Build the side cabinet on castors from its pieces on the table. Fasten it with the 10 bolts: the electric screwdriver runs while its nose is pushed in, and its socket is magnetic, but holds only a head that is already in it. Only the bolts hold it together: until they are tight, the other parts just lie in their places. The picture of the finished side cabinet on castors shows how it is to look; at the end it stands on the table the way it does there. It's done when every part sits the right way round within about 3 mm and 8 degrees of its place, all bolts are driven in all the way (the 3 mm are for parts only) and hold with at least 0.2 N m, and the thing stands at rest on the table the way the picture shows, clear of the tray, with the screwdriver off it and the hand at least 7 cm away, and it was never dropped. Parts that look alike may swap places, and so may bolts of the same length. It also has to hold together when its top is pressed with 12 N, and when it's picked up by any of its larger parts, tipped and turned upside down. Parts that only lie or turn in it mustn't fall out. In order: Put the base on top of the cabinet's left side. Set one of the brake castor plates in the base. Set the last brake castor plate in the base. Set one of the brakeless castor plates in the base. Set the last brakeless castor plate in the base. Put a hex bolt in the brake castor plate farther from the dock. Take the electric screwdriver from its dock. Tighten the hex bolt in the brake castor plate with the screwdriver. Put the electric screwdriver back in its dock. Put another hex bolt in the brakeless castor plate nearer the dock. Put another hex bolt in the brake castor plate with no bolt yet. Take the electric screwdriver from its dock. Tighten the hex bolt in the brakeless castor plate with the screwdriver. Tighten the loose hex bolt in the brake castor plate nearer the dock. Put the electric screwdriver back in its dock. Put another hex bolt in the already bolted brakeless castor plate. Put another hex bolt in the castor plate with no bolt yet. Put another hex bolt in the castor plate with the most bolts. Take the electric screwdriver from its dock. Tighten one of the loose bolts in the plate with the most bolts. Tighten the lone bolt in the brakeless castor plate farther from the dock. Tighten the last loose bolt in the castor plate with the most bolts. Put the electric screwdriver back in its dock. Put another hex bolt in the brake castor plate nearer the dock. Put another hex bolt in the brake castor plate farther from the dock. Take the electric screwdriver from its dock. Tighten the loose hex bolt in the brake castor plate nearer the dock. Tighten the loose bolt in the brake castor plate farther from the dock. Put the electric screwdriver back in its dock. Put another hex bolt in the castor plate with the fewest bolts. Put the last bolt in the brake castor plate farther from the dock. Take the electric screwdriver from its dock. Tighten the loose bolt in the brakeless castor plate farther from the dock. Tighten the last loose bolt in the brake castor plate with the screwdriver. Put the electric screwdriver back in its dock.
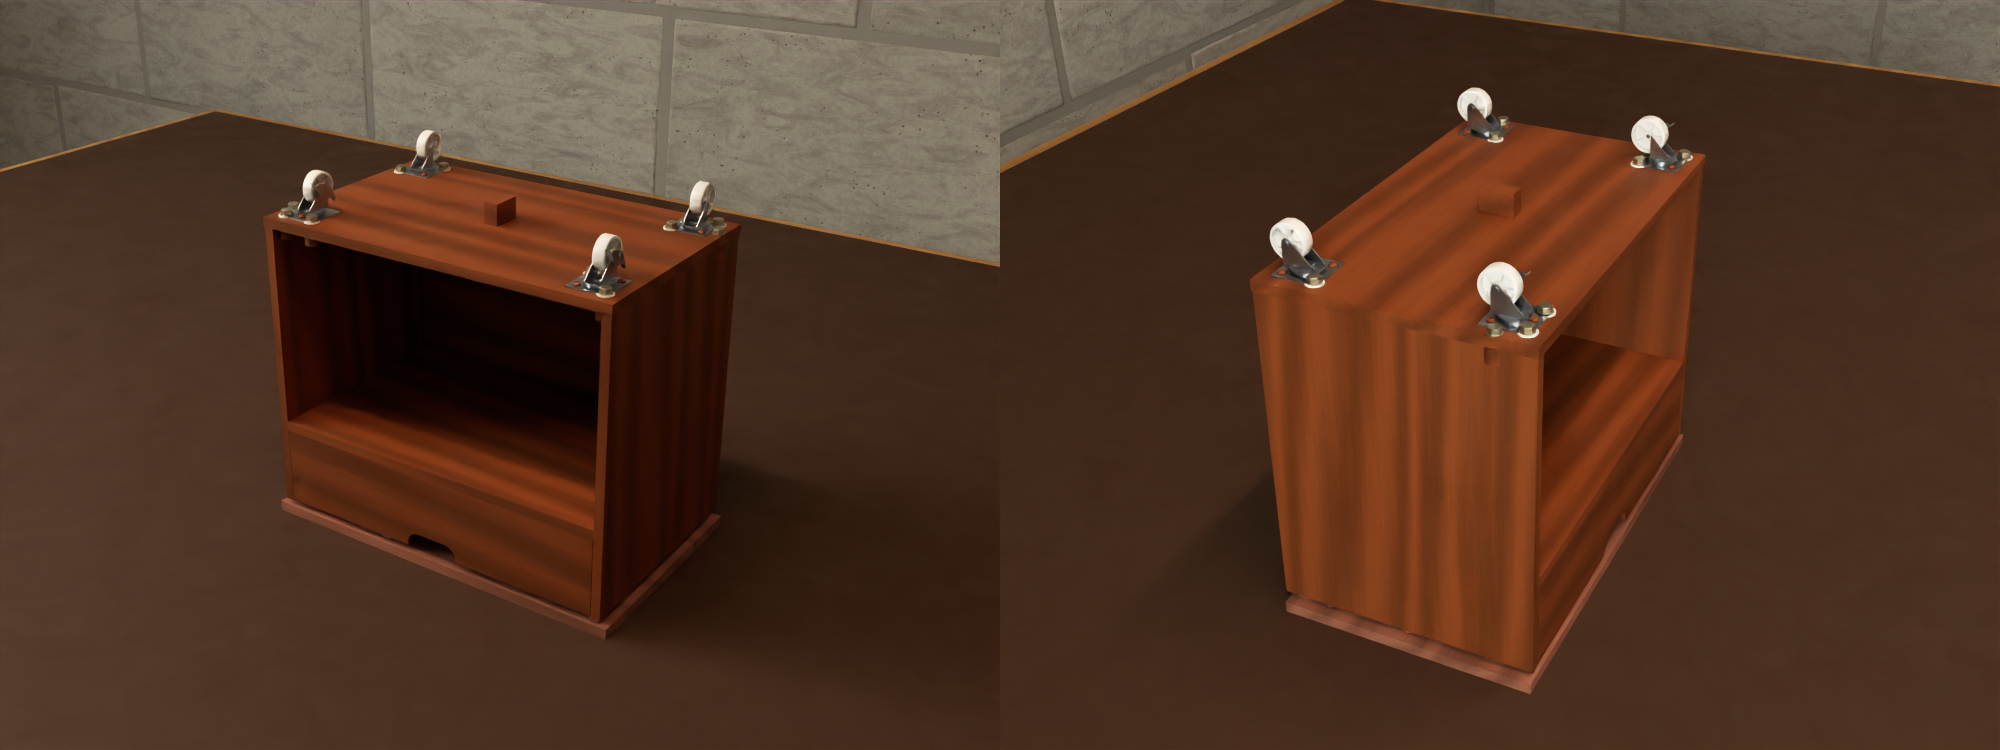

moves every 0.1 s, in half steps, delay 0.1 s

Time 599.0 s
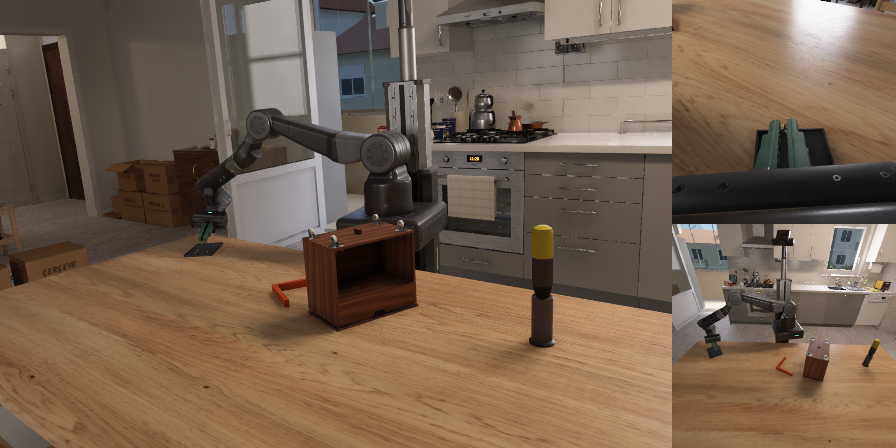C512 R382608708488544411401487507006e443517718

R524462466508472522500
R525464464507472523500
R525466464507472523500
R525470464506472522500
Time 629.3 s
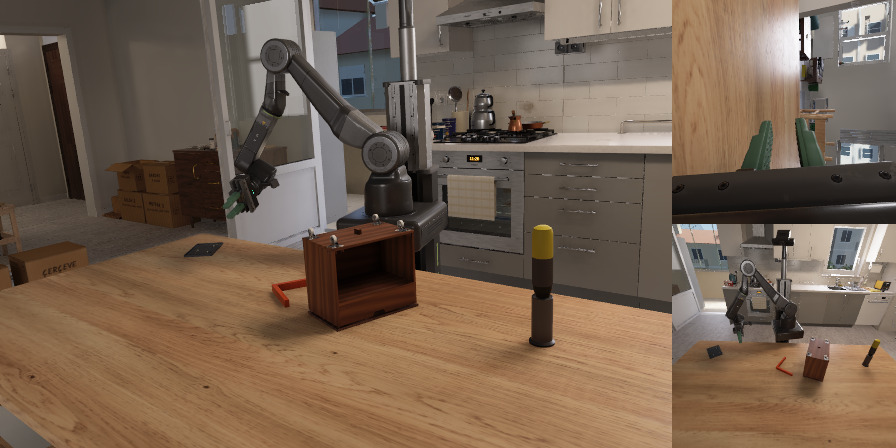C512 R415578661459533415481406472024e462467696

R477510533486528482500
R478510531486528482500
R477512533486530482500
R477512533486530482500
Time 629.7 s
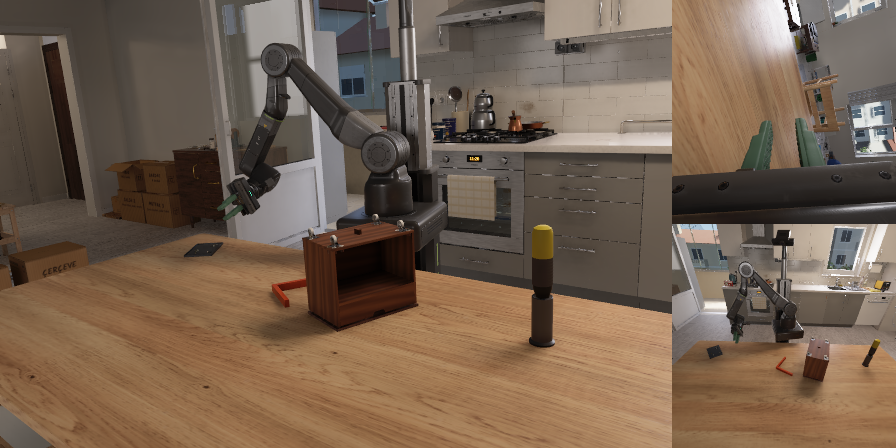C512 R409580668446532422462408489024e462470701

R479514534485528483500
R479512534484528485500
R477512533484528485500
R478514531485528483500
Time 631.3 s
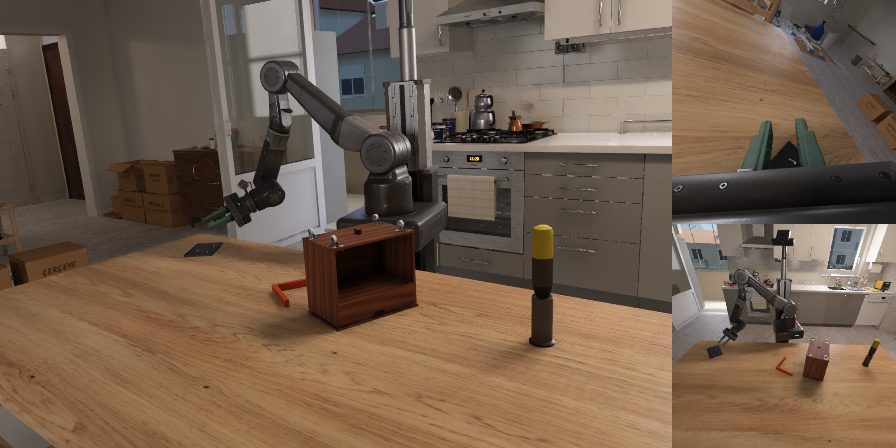C512 R390594698411533469455447572024e459482714

R501498498
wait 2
R499502502497502500500
R492510514488514496500
R484516523481526492500
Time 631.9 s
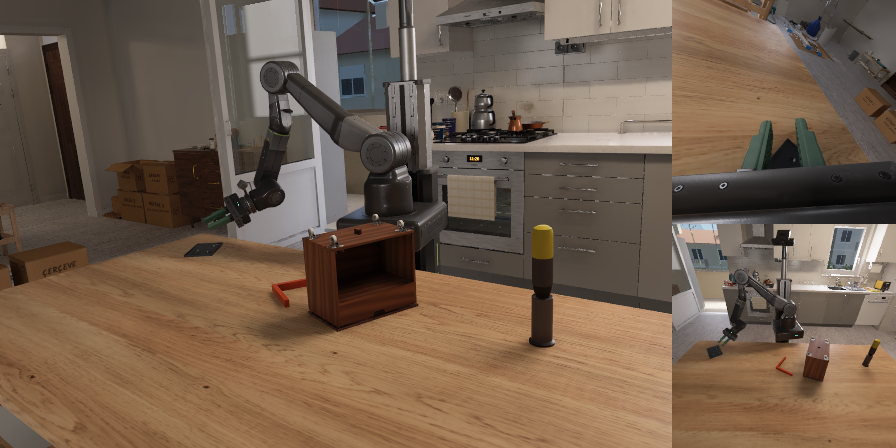C512 R389594698410532470457449574024e459482715

R481520528481528492500
R481522528481528492500
R482522529479530494500
R482524529479530494500
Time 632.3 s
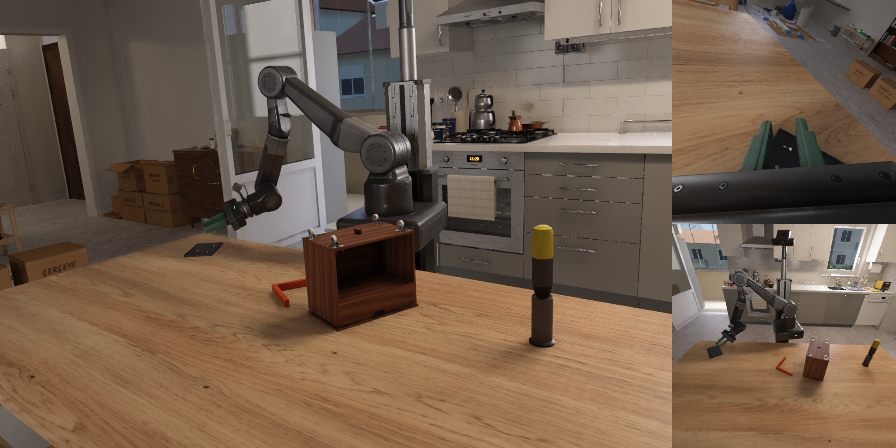C512 R385598704408534483471463588024e456486715

R482526527479530494500
R482526527478530496500
R483526525478530496500
R486528522480528497500
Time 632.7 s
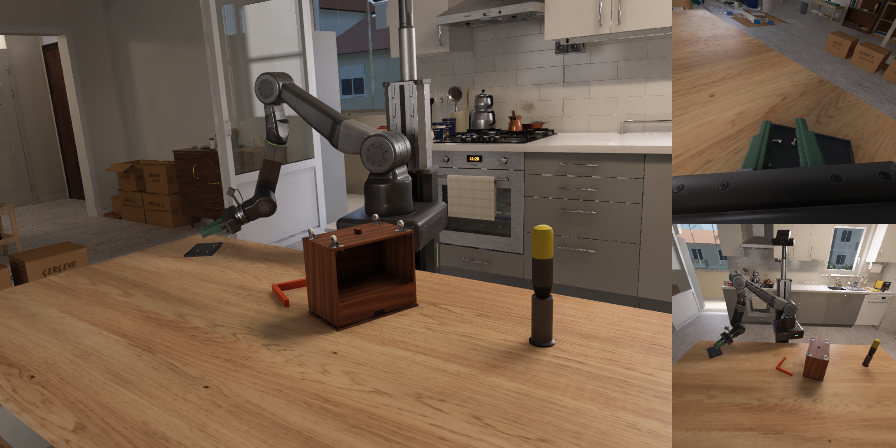C512 R381604711407537499491480597024e453491715

R487526517481528498500
R488524516483526499500
R490522510486520499500
R492522507488516499500
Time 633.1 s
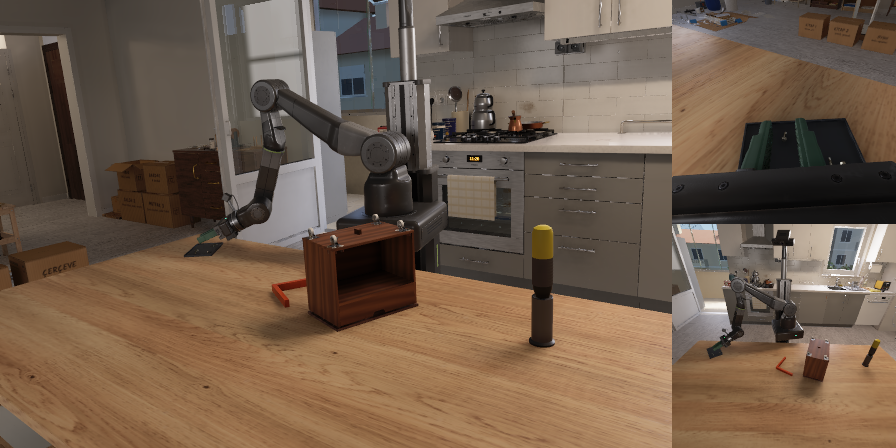C512 R377610716409539513511495599024e449496714

R494520505
R495516504498504499500
R497508500
hold
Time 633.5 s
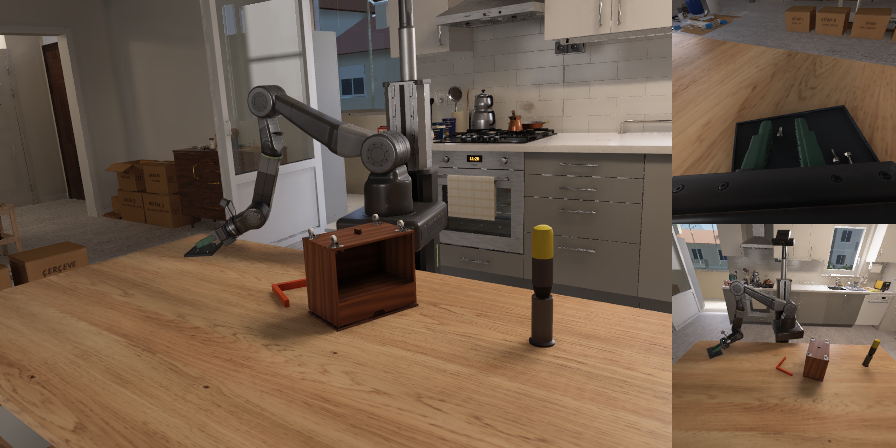C512 R376615717410541517519500598024e447500714

hold
hold
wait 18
R498502499500498500492
R492506497500494500500
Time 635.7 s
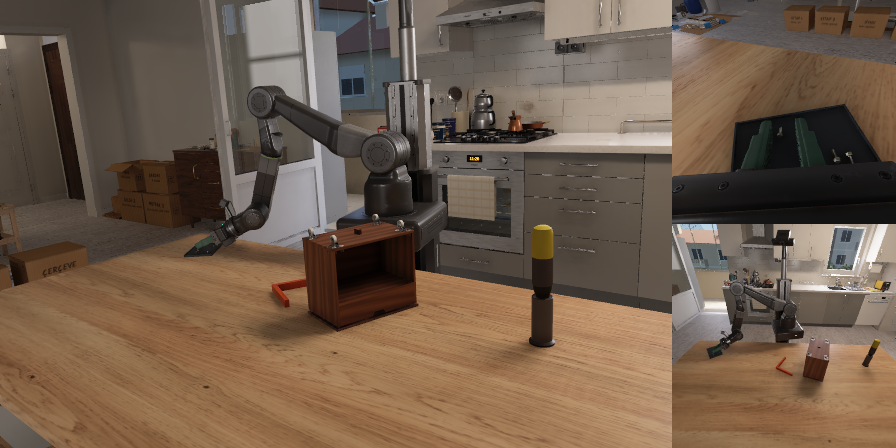C512 R375615717411541517519500598024e447500713

R491508495
R495506496500498500500
R500506497
R503504500
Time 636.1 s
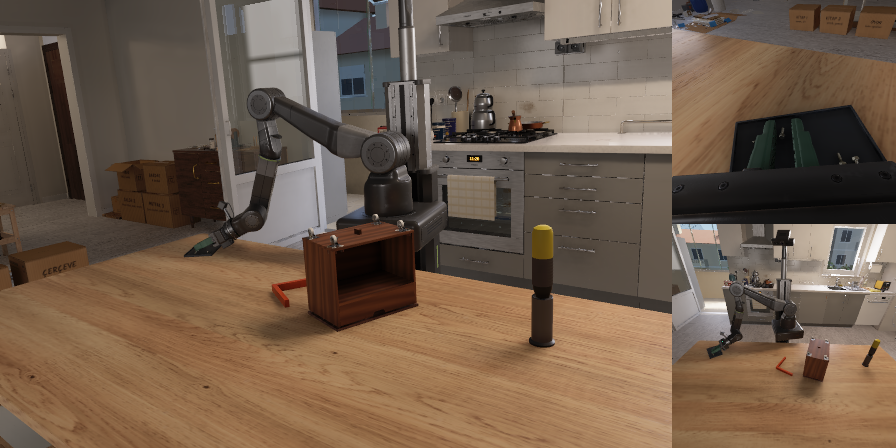C512 R374617717410541515516500599016e446502714

R503502500
R501502498
hold
R501500498
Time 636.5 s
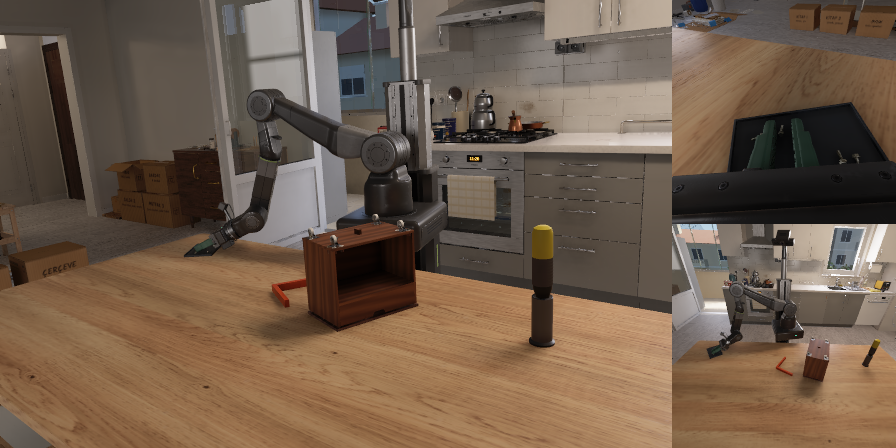C512 R374618717410541515516500599016e446503714

R501500498
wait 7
R501500498500500500497
hold
hold
hold
R500500497500500500497
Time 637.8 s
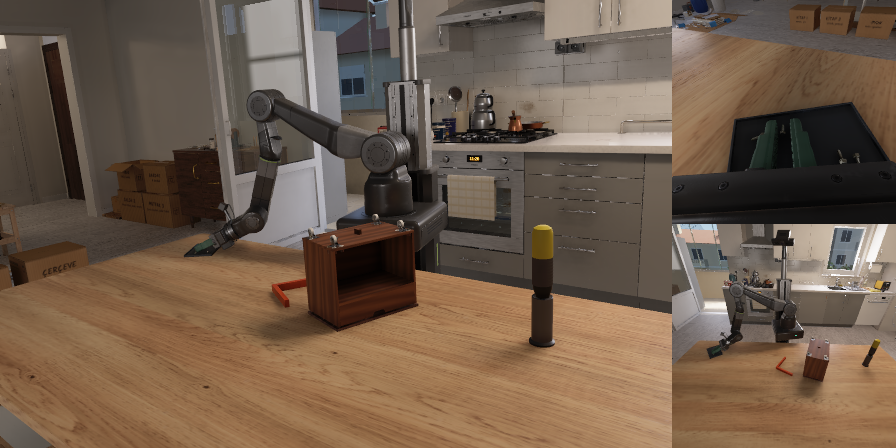C512 R374618717410541515516500599013e446503714

hold
R501500498500500500497
hold
hold
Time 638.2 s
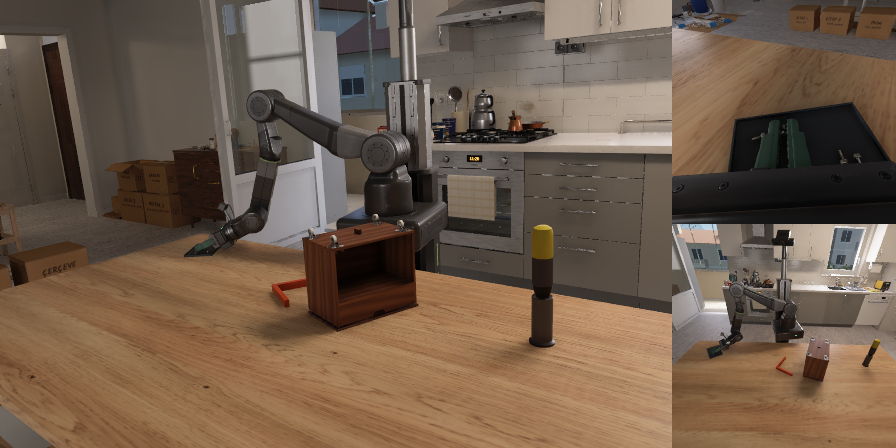C512 R374618716410541515516500599006e446503714

hold
hold
R501500498500500500496
hold
hold
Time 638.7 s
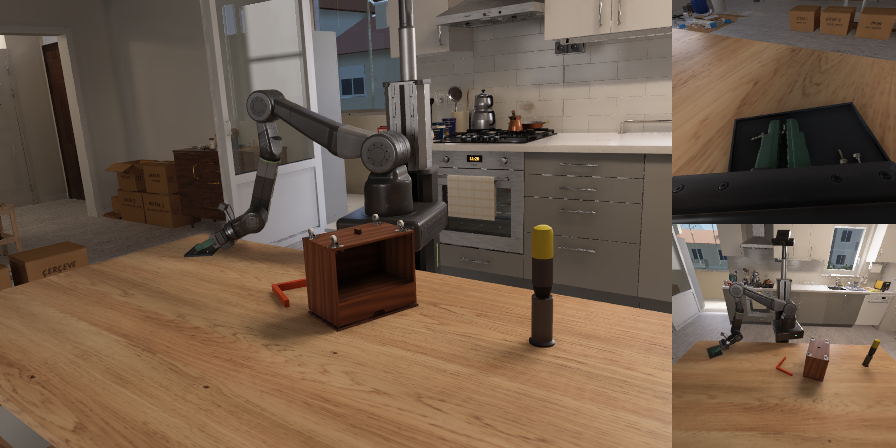C512 R374618716410540515516500599006e446503714

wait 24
R501498498
R502486497498498499500
R505470494498494499500
R508458486498484499500
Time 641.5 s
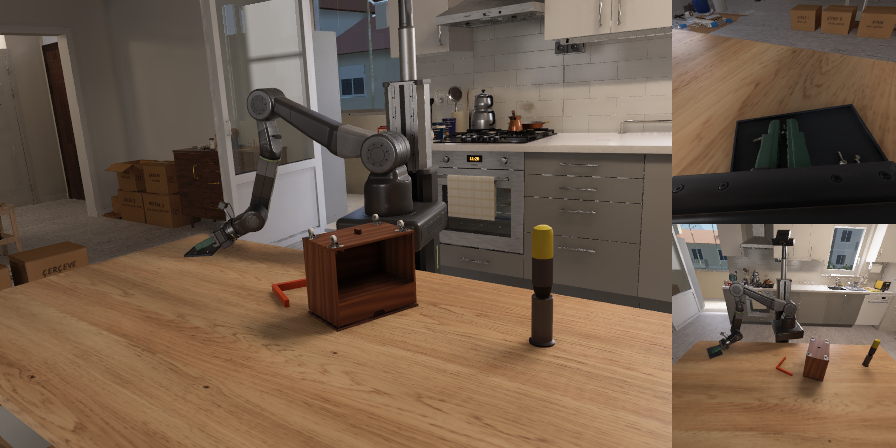C512 R374616716410541513515500599006e446502714

R513452480498472499500
R521450473497466498500
R527452465497464498500
R533456460497464498500
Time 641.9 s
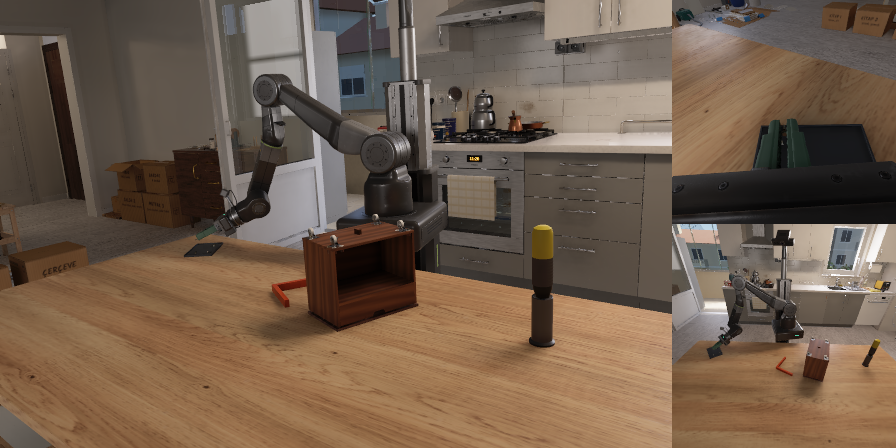C512 R378606711409542494495502600006e452492714

R537460458495462496500
R539462457496462495500
R542464456499462494500
R543468455499462494500
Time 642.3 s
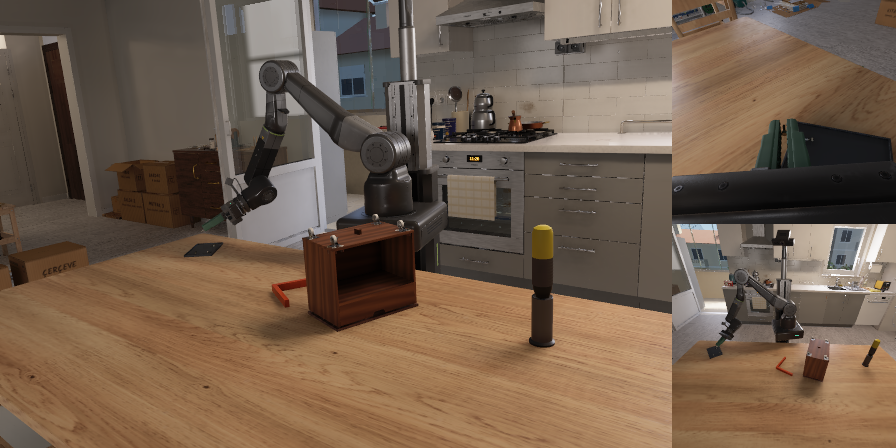C512 R386597703416544469468505595006e458482713

R544470453498464493500
R545472452499464492500
R548474451501462493500
R552476452502462494500
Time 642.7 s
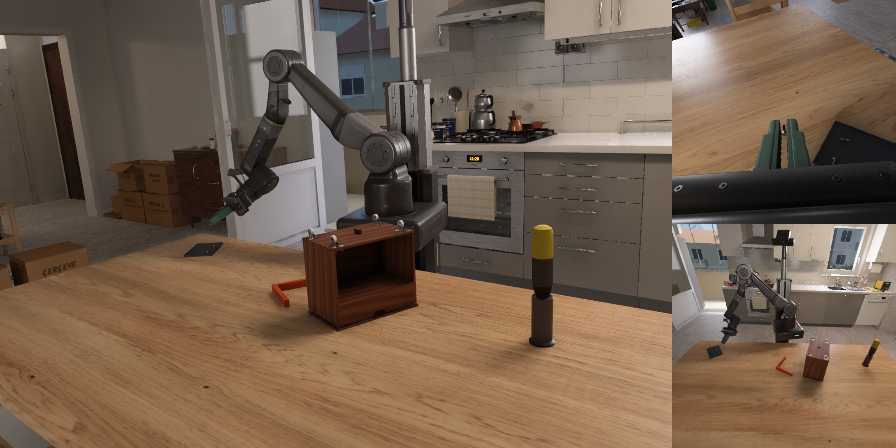C512 R395590693429547448444507582006e462474709

R554476453502462494500
R551474454503464492500
R551476454503464492500
R552478452503462492500
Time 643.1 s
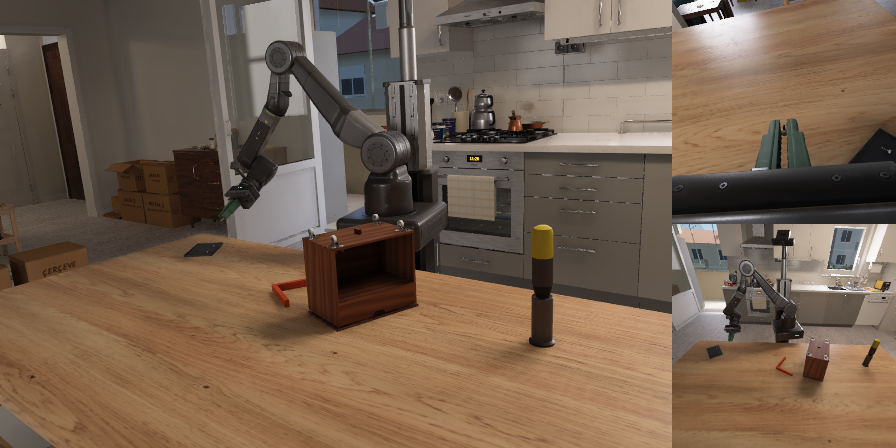C512 R406585684448552432424509565006e465468704

R554480453505462491500
R554480453506464492500
R554480456508466493500
R553482458508464493500
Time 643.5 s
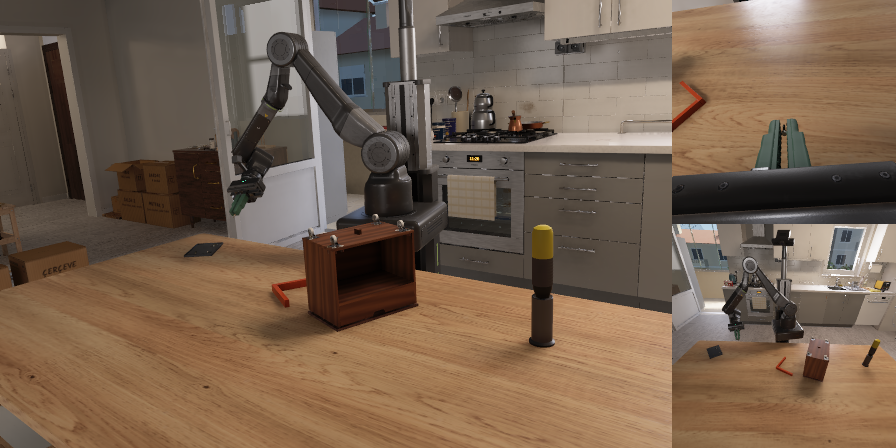C512 R418581674472557423410512542006e468463697

R553482458508464493500
R554482456509466495500
R556482457511466496500
R557484459511464496500
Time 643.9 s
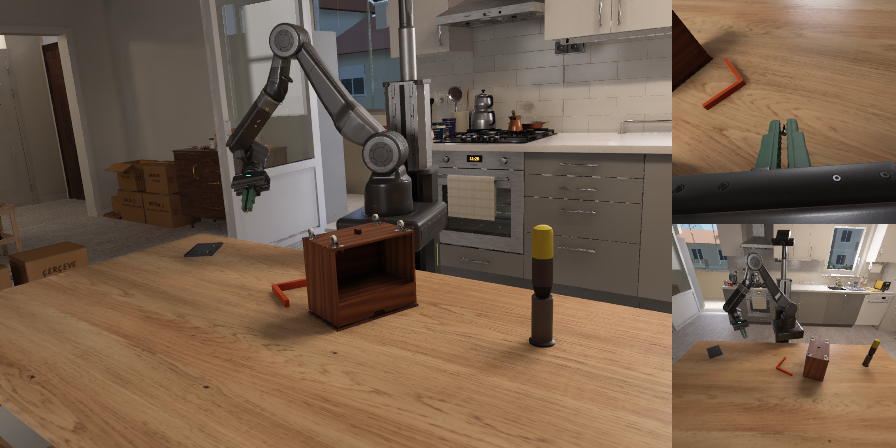C512 R430577665495563423403514518006e471458688

R559484460511464496500
R558484461512466497500
R556484460514466498500
R556484460514466501500
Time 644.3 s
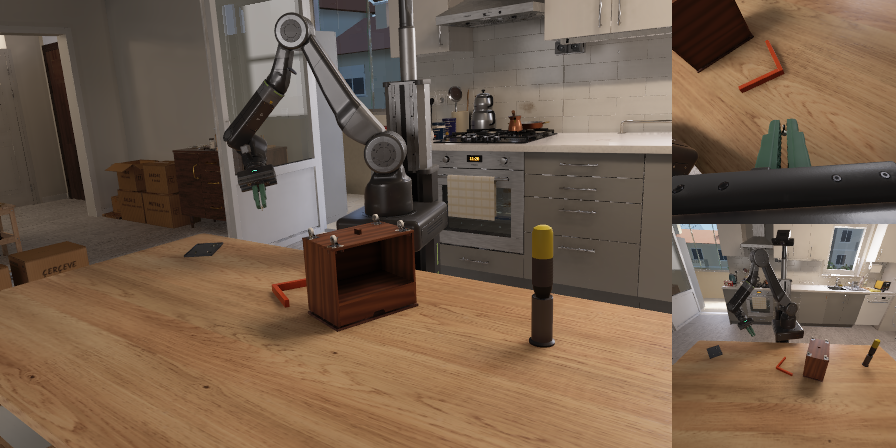C512 R442574656516570430401516493006e475453678

R556484460514466501500
R555486462514468501500
R553486460513468503500
R555486462515466504500
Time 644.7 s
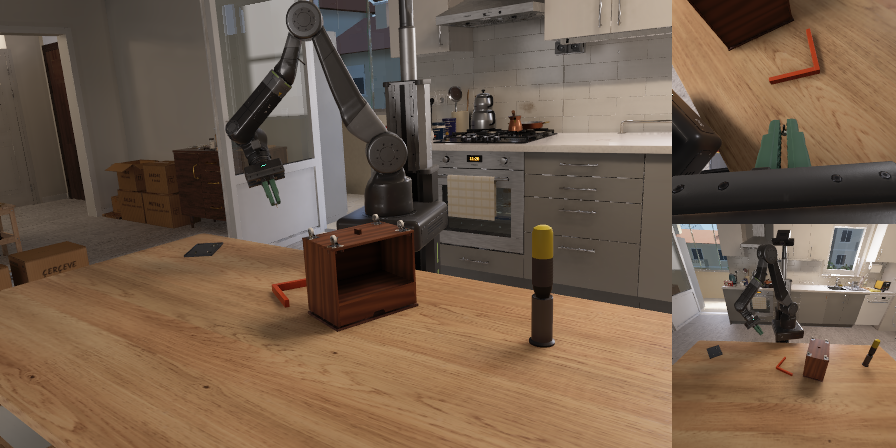C512 R454571647531577445406517470006e483447668

R555486462516466505500
R555486462515468507500
R552488462512468507500
R552488462513468510500
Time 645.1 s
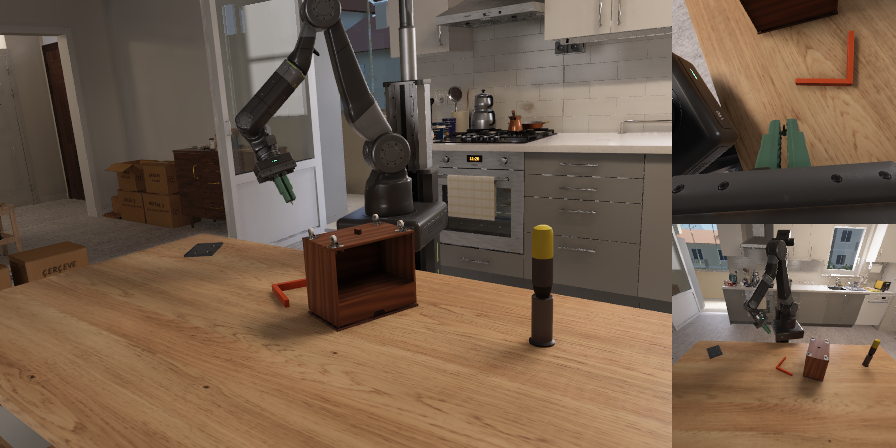C512 R466568639539584463416517449006e494442659

R553488460514470511500
R555486459511470511500
R552488459510468513500
R552488459512468514500
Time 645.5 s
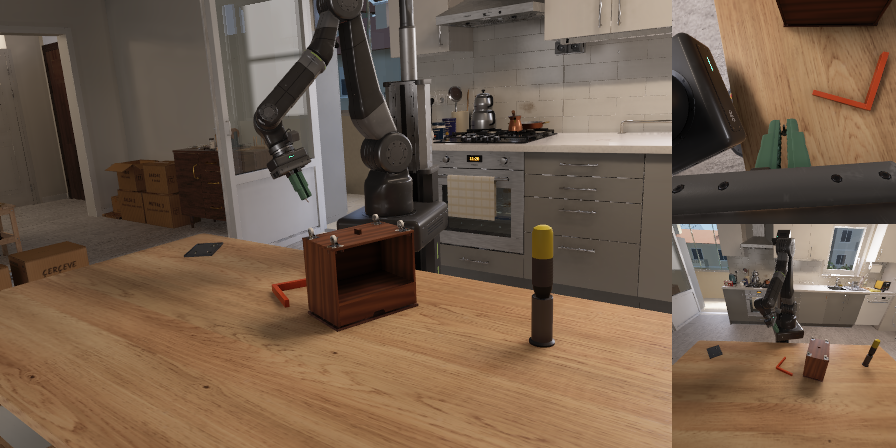C512 R478565630538590481428516432006e508439653

R552490459511470516500
R552490459508470516500
R550490458508470516500
R549490457507470518500
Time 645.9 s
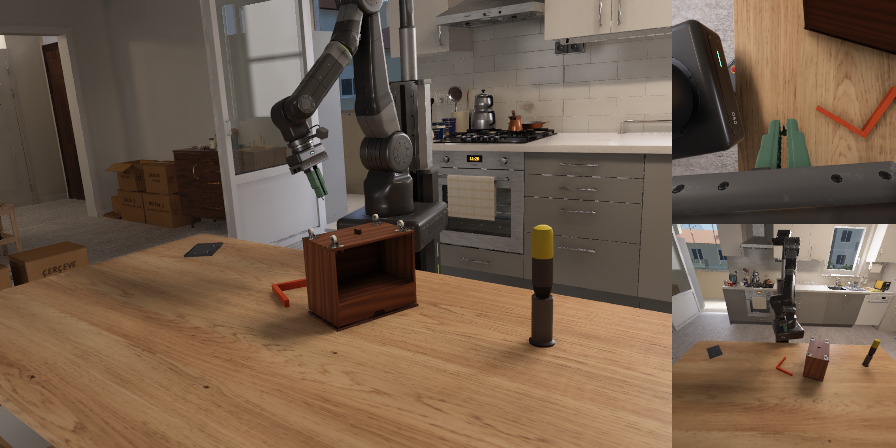C512 R489563621530595497445515418006e520436653

R547492456504470518500
R548492454502470517500
R548492454501470518500
R548494454500470520500
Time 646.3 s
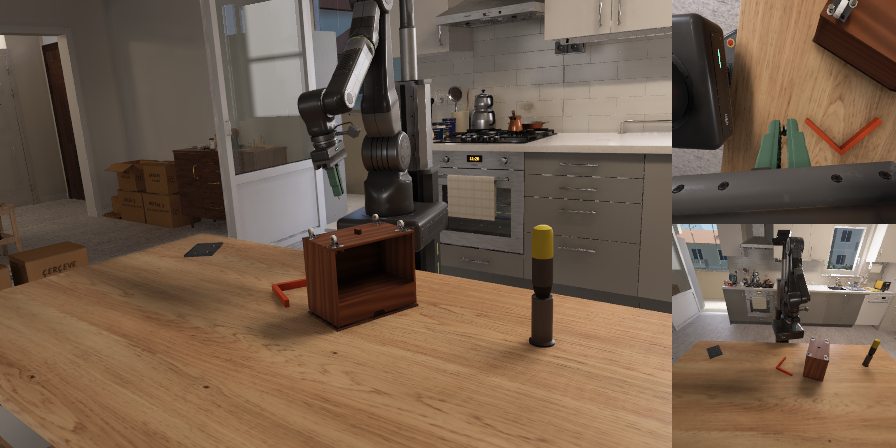C512 R500561611515599506463511408006e529435655

R548496451498472519500
R546498450497472520500
R545498452495470519500
R548500451494470518500
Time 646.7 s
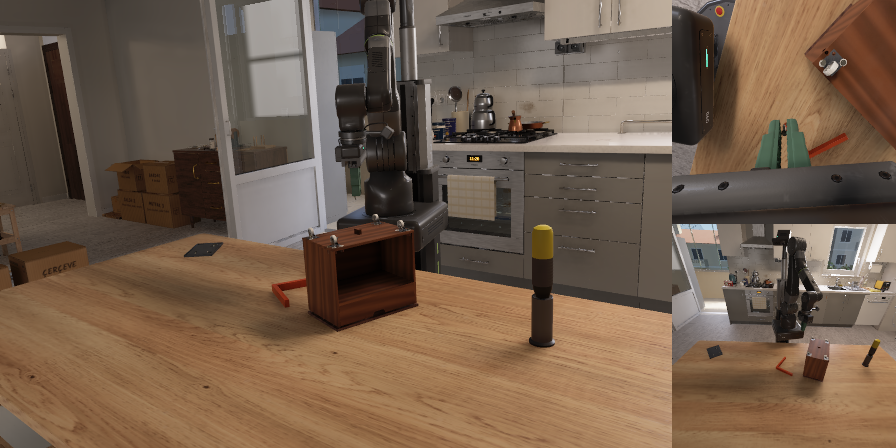C512 R511561600498600507484506402006e533435655

R546504450492472519500
R542508452492474517500
R539512457492476514500
R529518466491478511500
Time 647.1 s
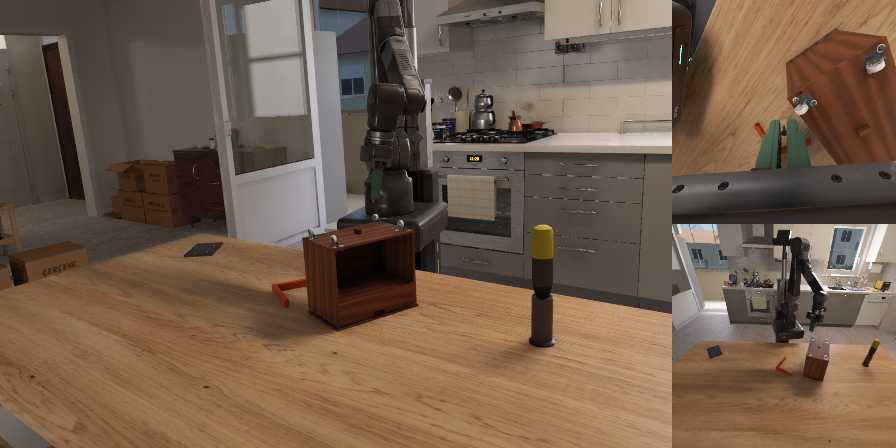C512 R521562589483599500504500400006e536435651

R518522476493482509500
R510522487495490506500
R502520497498496503500
R498512499
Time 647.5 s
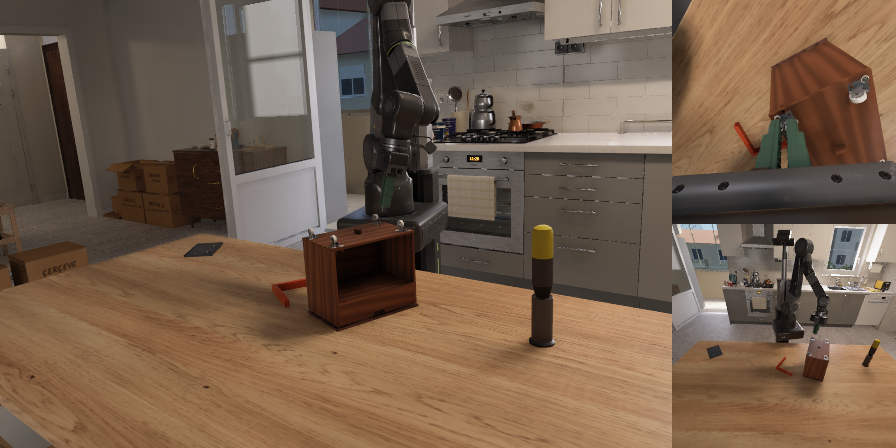C512 R525566585477597493515497401006e540437645

hold
hold
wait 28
R499502502
R499506502
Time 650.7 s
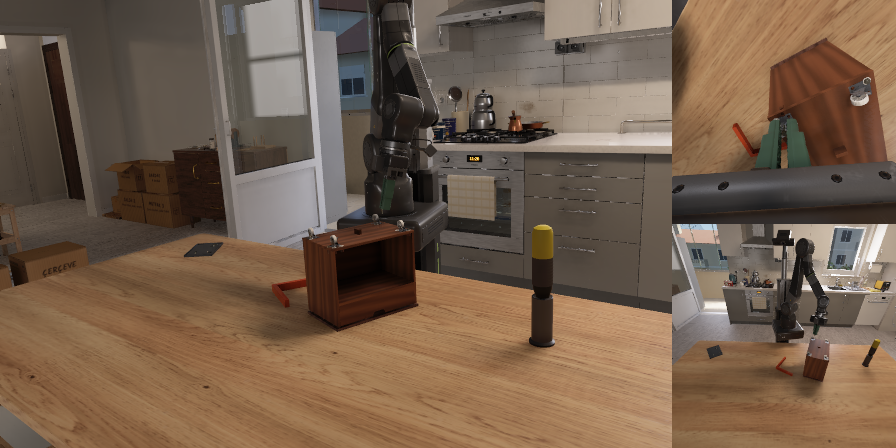C512 R525567585477597493515497401006e540437643

R499510502
R502510501
R502510501
R499510502
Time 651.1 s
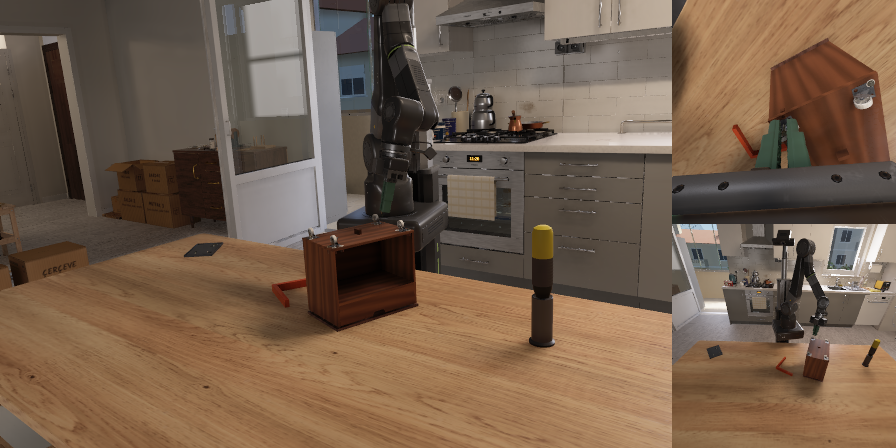C512 R525569585477597493515497401006e540437641

R499510502
R500510500
R500508500
R499504502
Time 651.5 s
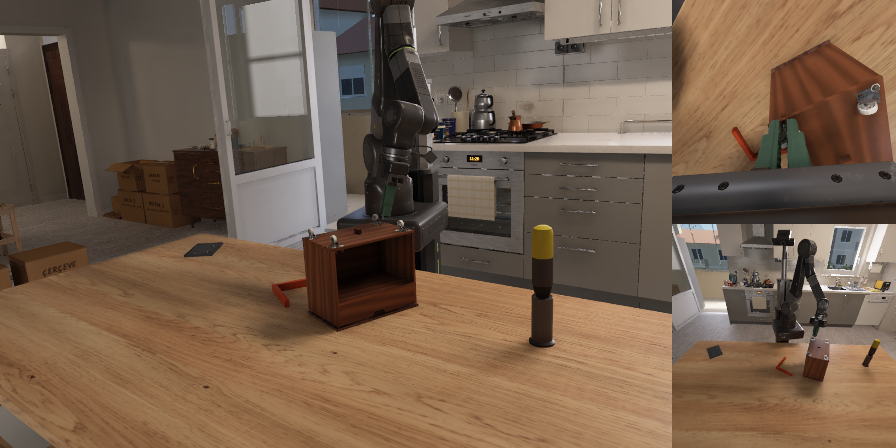C512 R525572585477597493515497401006e541438638

R499502502
R499502502
R499502502
R499502502
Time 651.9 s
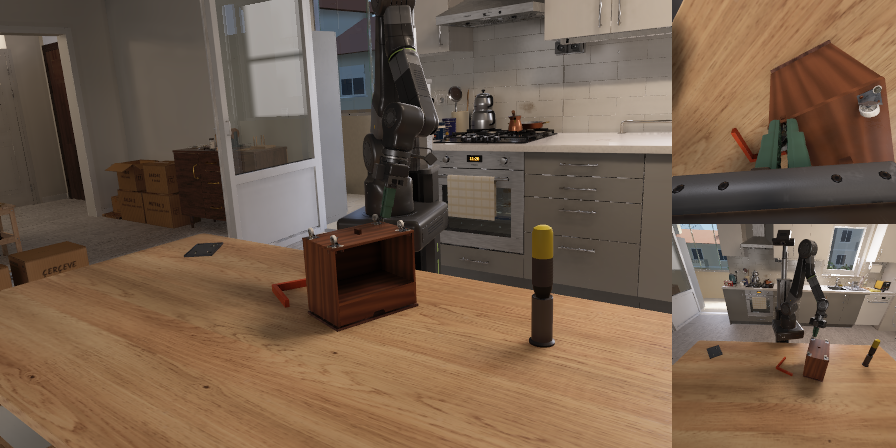C512 R525573585477597493515497401006e541438638

hold
R500500500
R500502500
hold
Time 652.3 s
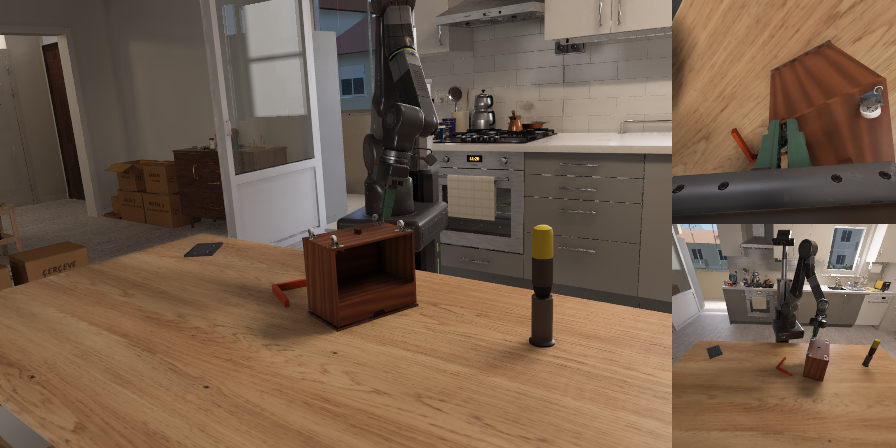C512 R525573585477597493515497401006e541438637

hold
R499502502
R499504502
R500504500
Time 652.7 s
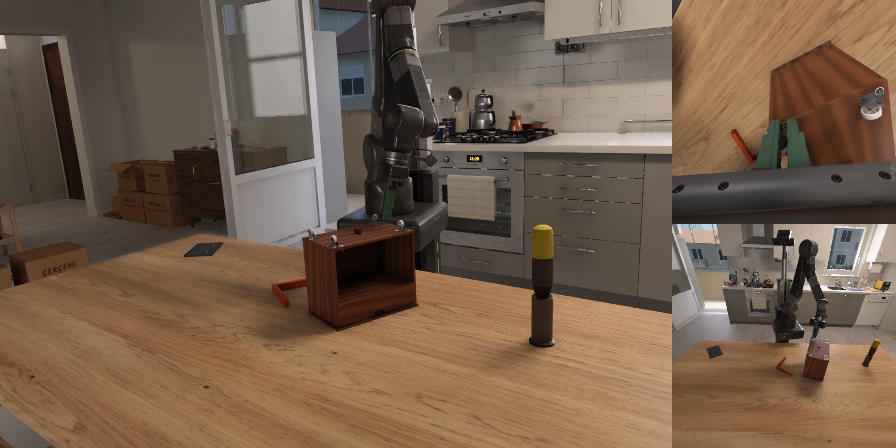C512 R525574585477597493515497401006e541439637

R500502500
R499502502
R499502502
R499502502
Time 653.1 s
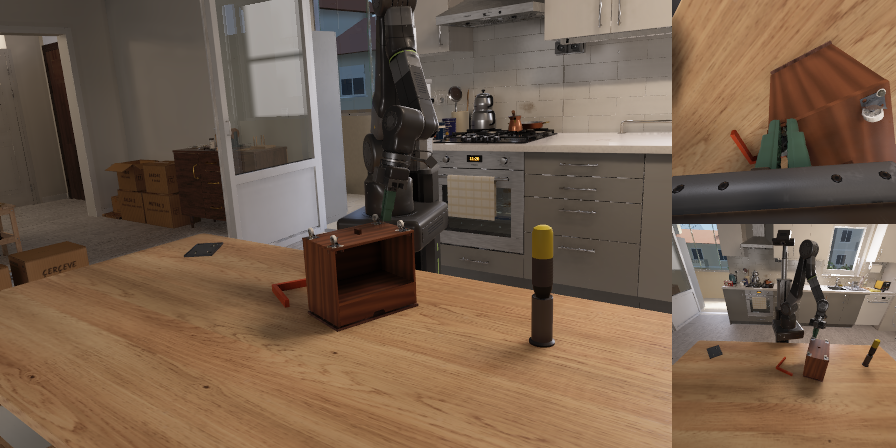C512 R525574585477597493515497401006e542439636

hold
R499502502
hold
hold
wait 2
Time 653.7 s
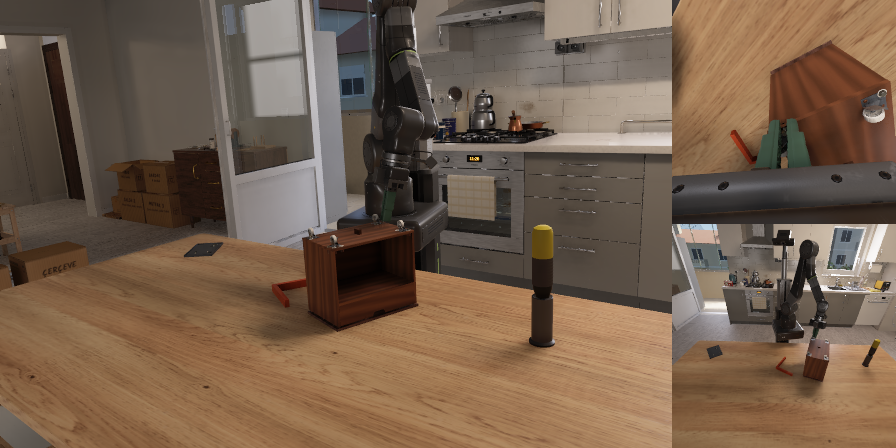C512 R525575585477597493515496401006e542439635

hold
hold
hold
hold
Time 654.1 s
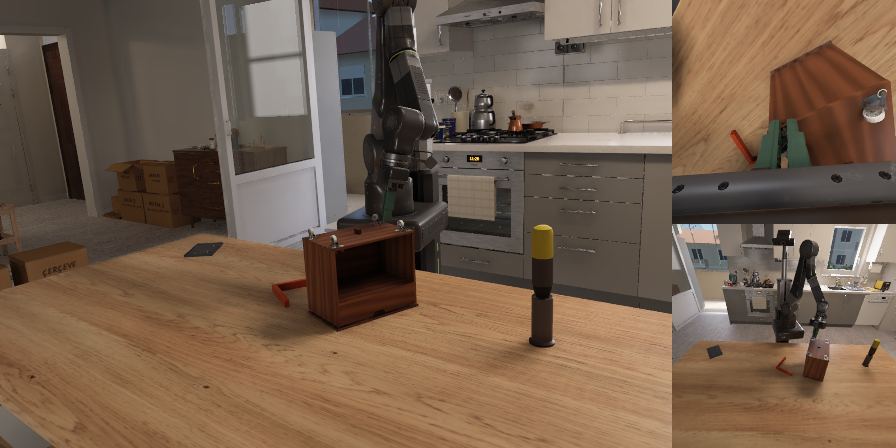C512 R525575585477597493515496401006e542439635

hold
R500500500
hold
R500498500
hold
R499500502
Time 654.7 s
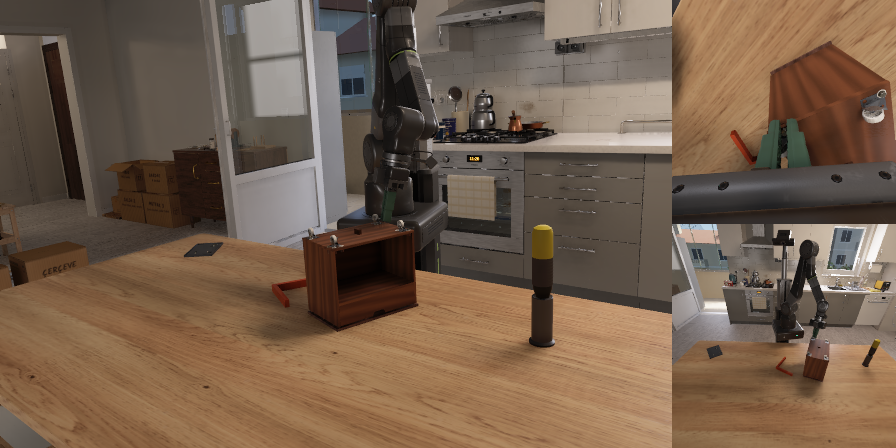C512 R525575585477597493515497401006e542439635

hold
hold
R500502500
hold
hold
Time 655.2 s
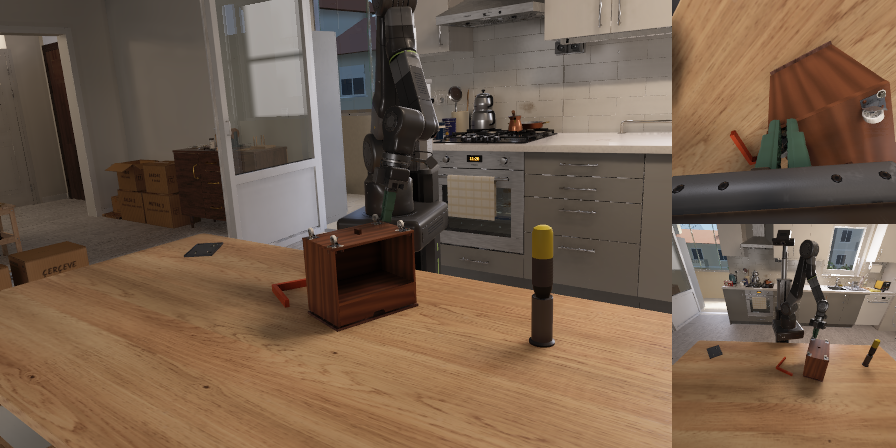C512 R525575585477597493515497401006e542439635

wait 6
R499502502500500500515
R499502502500500500508
hold
hold
hold
hold
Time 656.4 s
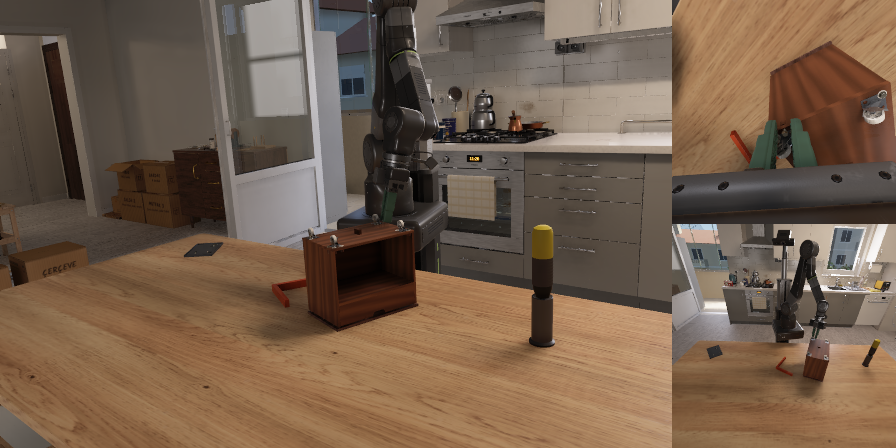C512 R525575585477597493515497401014e542439635

R500496500
R504494501
R508488503
R508482503
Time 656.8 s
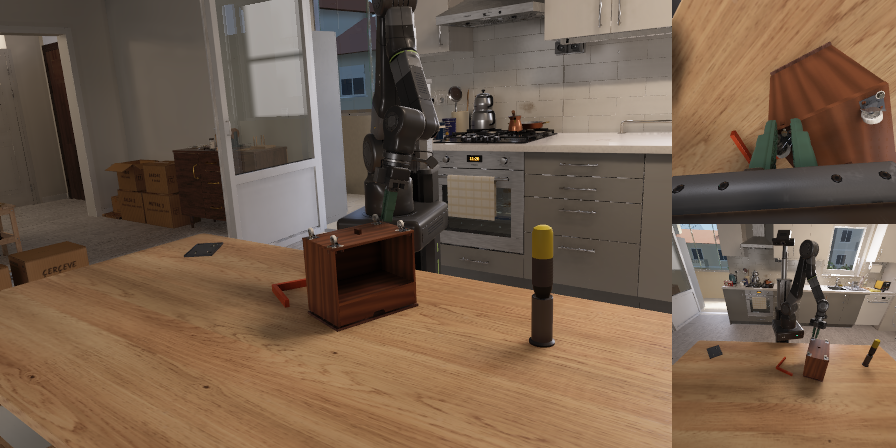C512 R526574585477597493515497401014e542439635

R505478504
R500478503
R496480499
R490486497
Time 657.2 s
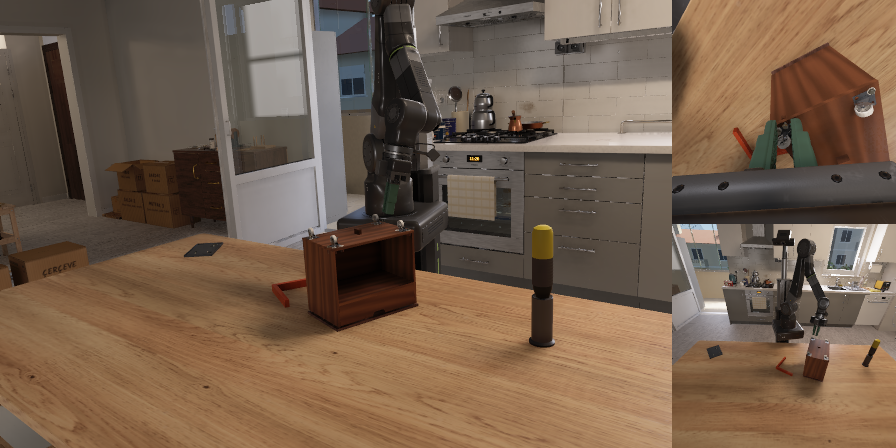C512 R526570585477597493516496401014e541438641

R488494499
R490498500
R493498499
hold
